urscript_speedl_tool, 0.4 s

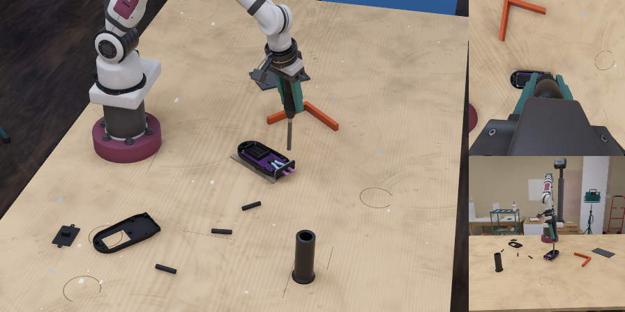R 123 977 1488, 19 96 19, 69 0 -72, 32. Camera 1160, -1 60 80, 100 1 0

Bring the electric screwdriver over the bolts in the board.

speedl(in_tool([-0.014, -0.002, 0.033, 0.00, 0.00, 0.00]), a=5)
rq_move(183)
